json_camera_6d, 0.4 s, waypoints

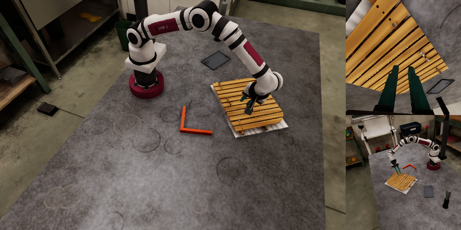R 306 -58 880, 4 17 98, -82 -55 13, 19. Camera 745, 0 -61 -79
{"arm": {"position": [0.306, -0.058, 0.880], "rotation": [-0.568, 0.814, -0.120, -0.822, -0.554, 0.129], "gripper": 0.019}}

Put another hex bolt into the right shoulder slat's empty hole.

{"arm": {"position": [0.329, -0.137, 0.934], "rotation": [-0.903, 0.429, -0.022, -0.429, -0.903, 0.030], "gripper": 0.024}}
